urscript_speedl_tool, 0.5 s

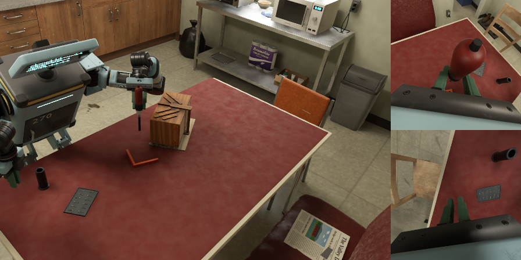R -560 904 852, 0 100 0, 15 0 99, 11. L -174 791 1228, 6 70 -71, -100 1 -8, 33. Base. Camera 1174, 5 59 81, 100 -8 0

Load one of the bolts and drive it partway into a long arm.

speedl(in_tool([-0.110, 0.116, 0.121, 0.00, 0.00, 0.00]), a=5) # right
rq_move(230) # right
speedl(in_tool([-0.028, -0.002, 0.025, 0.00, 0.00, 0.00]), a=5) # left
rq_move(203) # left
set_base([0.000, 0.000, 0.000])
